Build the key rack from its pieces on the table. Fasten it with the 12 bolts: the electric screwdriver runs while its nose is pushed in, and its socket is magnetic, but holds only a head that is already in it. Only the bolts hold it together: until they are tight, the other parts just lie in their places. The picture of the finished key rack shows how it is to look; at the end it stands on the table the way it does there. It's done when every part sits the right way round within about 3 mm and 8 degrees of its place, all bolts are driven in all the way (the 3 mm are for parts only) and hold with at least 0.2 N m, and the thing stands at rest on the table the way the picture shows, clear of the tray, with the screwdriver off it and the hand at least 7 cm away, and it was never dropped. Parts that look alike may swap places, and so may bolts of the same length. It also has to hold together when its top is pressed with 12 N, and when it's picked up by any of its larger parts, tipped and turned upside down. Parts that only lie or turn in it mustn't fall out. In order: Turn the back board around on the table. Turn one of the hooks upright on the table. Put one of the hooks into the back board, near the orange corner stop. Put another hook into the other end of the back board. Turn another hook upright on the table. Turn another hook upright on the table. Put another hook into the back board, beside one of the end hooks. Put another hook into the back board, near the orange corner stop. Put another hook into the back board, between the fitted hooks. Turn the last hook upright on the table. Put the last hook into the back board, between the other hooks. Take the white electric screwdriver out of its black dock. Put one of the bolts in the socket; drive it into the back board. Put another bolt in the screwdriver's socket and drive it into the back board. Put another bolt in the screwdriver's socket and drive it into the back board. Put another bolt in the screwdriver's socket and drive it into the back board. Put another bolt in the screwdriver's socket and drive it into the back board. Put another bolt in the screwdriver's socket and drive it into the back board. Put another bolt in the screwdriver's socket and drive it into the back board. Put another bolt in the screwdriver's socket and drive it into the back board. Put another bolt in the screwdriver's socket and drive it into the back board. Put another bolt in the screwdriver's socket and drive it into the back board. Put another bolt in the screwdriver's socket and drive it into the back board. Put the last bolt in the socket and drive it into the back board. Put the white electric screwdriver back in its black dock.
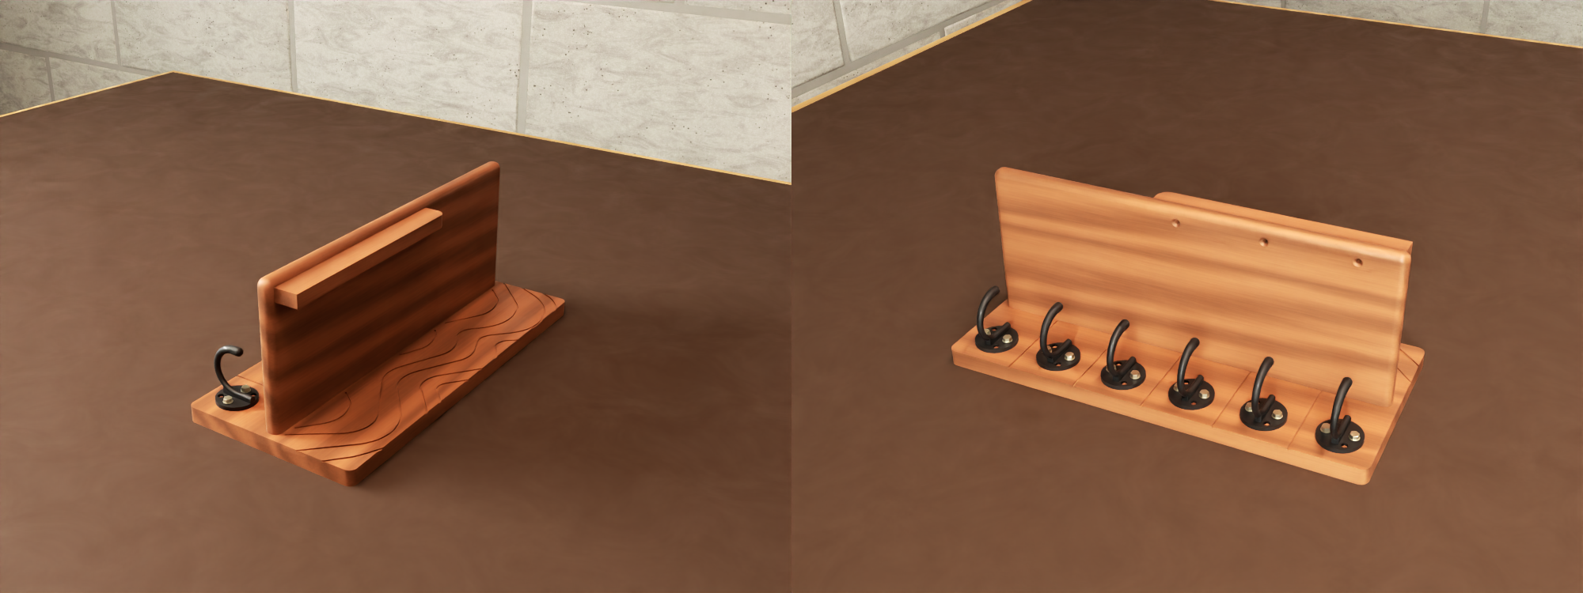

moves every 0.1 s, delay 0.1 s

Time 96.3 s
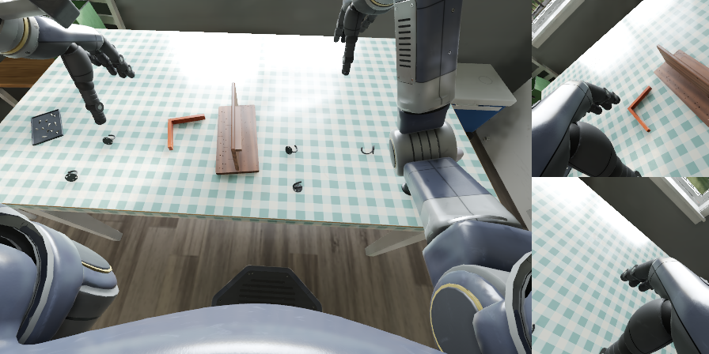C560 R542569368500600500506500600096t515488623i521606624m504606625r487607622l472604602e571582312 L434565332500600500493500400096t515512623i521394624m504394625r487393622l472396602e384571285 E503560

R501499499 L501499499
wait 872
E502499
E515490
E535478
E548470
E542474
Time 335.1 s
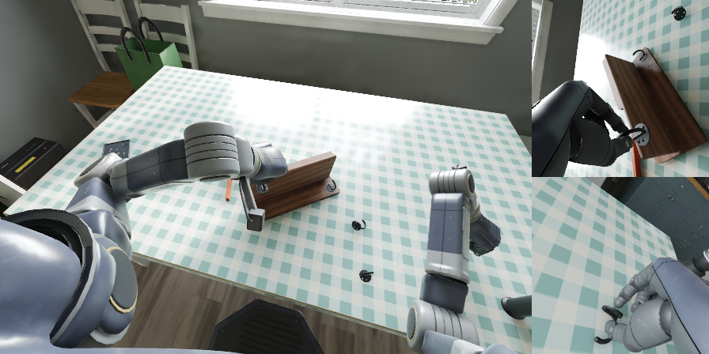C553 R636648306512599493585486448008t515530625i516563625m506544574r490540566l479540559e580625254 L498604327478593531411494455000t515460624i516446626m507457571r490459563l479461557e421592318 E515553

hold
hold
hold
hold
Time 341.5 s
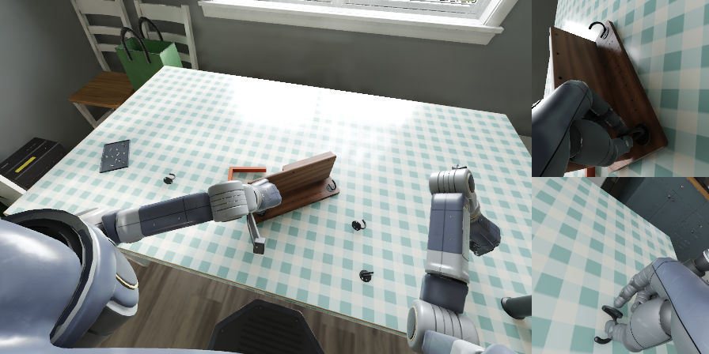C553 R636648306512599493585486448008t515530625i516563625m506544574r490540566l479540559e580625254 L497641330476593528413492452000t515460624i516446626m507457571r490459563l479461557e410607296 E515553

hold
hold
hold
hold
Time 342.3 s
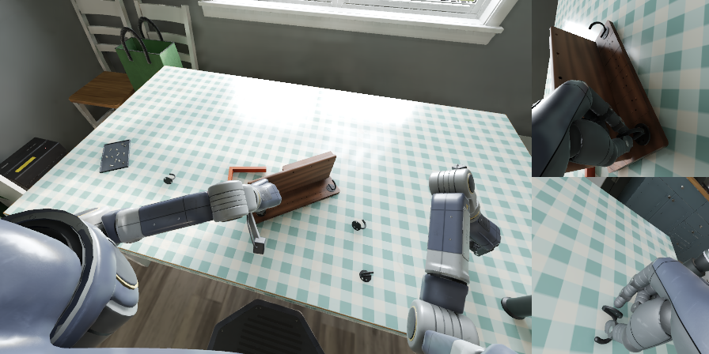C553 R636648306512599493585486448008t515530625i516563625m506544574r490540566l479540559e580625254 L496641330476593528413492452000t515460624i516446626m507457571r490459563l479461557e410607296 E515553

hold
hold
hold
hold
hold
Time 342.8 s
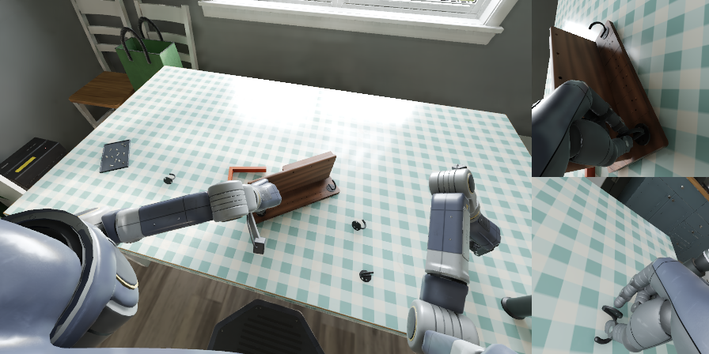C553 R636648306512599493585486448008t515530625i516563625m506544574r490540566l479540559e580625254 L496641330476593528413492452000t515460624i516446626m507457571r490459563l479461557e410607296 E515553

hold
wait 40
L500501500500499500500
L501502501500497500500
L500502501
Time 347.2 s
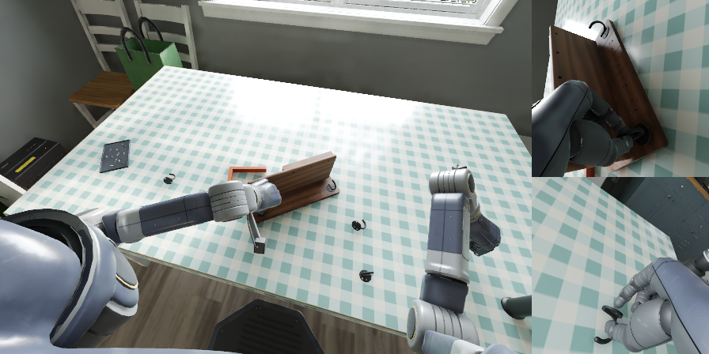C553 R636648306512599493585486448008t515530625i516563625m506544574r490540566l479540559e580625254 L497641330476593528413492451000t515460624i516446626m507457571r490459563l479461557e410607296 E515553

L500502500
L499502499
L499502499
hold
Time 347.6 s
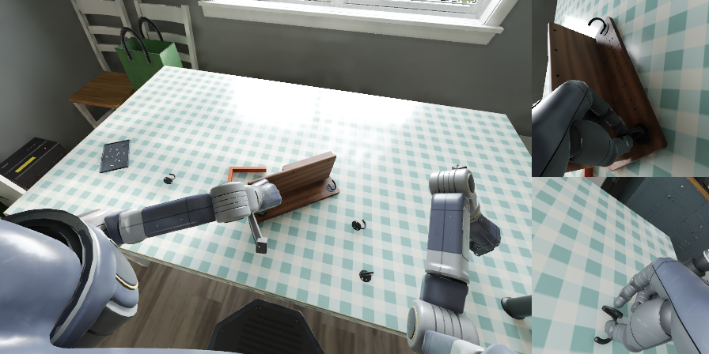C553 R636648306512599493585486448008t515530625i516563625m506544574r490540566l479540559e580625254 L497642330475593528414492449000t515459624i516446626m507457571r490459563l479461557e411608296 E515553

L500501500
L500501500
L500501499
hold
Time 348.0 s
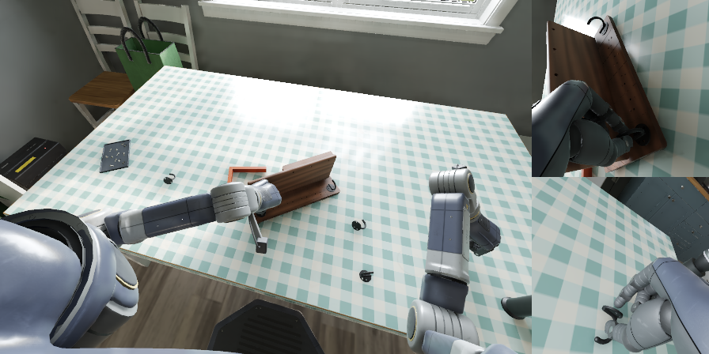C553 R636648306512599493585486448008t515530625i516563625m506544574r490540566l479540559e580625254 L497643331475593528414492449000t515459624i516446626m507457571r490459563l479461557e411608296 E515553

hold
hold
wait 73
L499500499t500499500
Lt500499500i500501500
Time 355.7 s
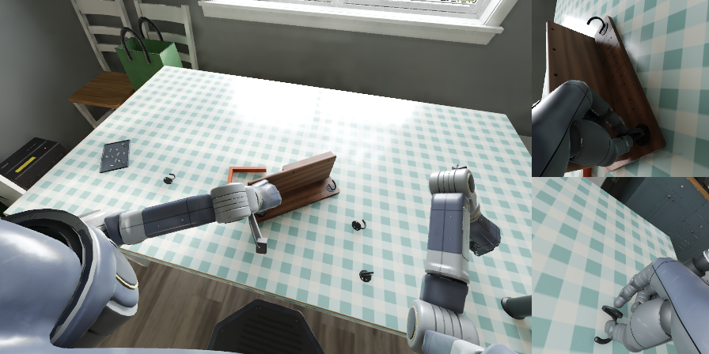C553 R636648306512599493585486448008t515530625i516563625m506544574r490540566l479540559e580625254 L497643330475593528414492449000t515459624i516446626m507457571r490459563l479461557e411608296 E515553

Lt500502500i500498500
Lt500503500i500497500
Lt500504500i499496500
Lt500505500i499495500m500500501r500500501
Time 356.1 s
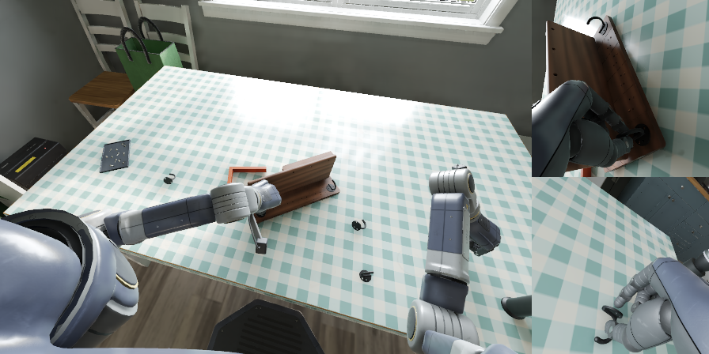C553 R636648306512599493585486448008t515530625i516563625m506544574r490540566l479540559e580625254 L496643330475593528414492449000t515461624i516445626m507457571r490459563l479461557e411608296 E515553

Lm500500502l500500501
Lt500503500r500500502l500500502
hold
Lm500500501
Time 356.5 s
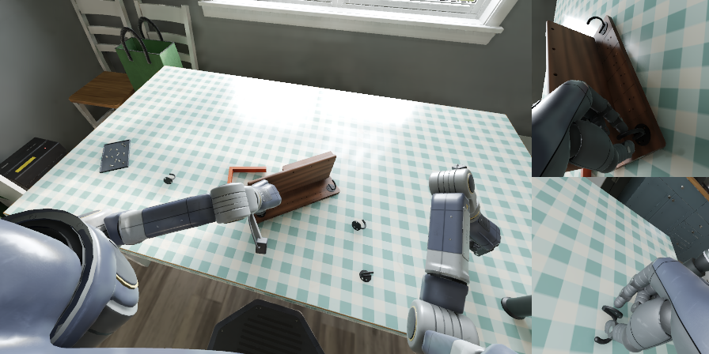C553 R636648306512599493585486448008t515530625i516563625m506544574r490540566l479540559e580625254 L496643330475593528414492449003t515466624i516440626m507457573r490459565l478461559e411608296 E515553

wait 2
L500496499
L499489499
L497483498500499500500
L493478495499496500500e500496506
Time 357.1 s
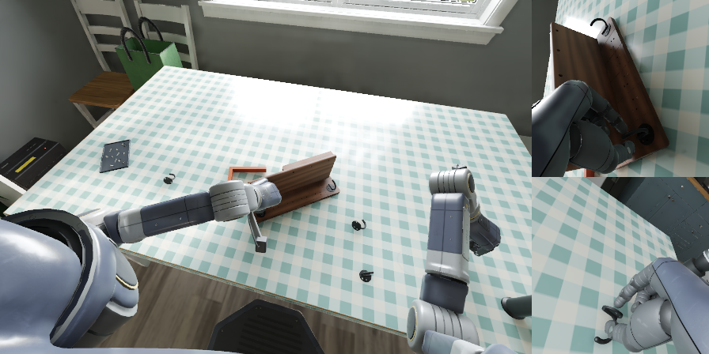C553 R636648306512599493585486448008t515530625i516563625m506544574r490540566l479540559e580625254 L496641330475593528414492449003t515466624i516440626m507457574r490459566l478461559e411608296 E515553

L483477495497491499500
L469479502496485498500
L458484509495481497500t500503500i500497500
L454490513494480497500
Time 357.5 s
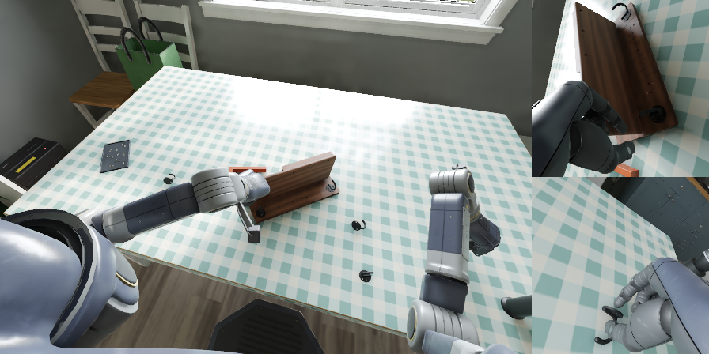C553 R636648306512599493585486448008t515530625i516563625m506544574r490540566l479540559e580625254 L486631330474595519424492436004t515467624i516440626m507456574r490459566l478461559e408607295 E515553

L453495515494480496500
L452498517495481496500e482498472
L452500519495481496500
L453501520496481496500
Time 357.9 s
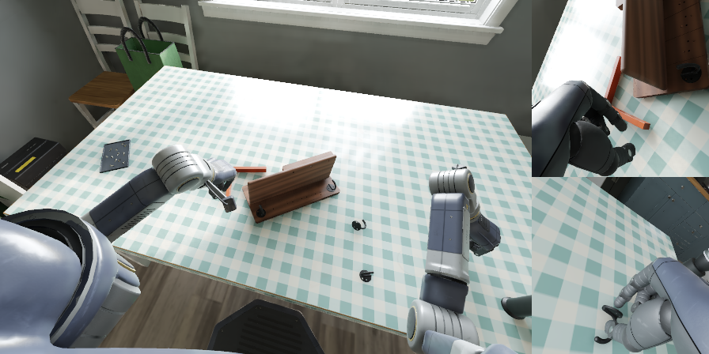C553 R636648306512599493585486448008t515530625i516563625m506544574r490540566l479540559e580625254 L469629336476597505442490419008t515469624i516437626m507456574r490459566l478461559e400606283 E515553

L454503520496482496500
L454505520497482495500e495499483
L454506521497482495500
L453507522498483495500
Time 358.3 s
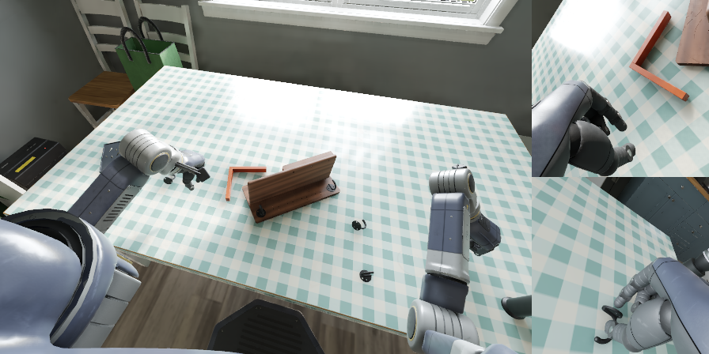C553 R636648306512599493585486448008t515530625i516563625m506544574r490540566l479540559e580625254 L449630345483598493466487407008t515469624i516437626m507456574r490459566l478461559e397606273 E515553

L454509523498484495500
L457512522499484495500e499498498
L461514522499485496500
L465516523500487497500
